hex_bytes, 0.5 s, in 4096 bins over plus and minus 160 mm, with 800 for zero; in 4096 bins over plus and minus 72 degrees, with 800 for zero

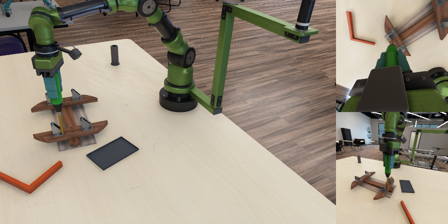R -337 464 835, 0 100 -1, 3 1 100, 33. Camera 674, 2 54 84, 100 -3 0

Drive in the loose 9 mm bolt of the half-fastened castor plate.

7EE7EB814800800800FFF
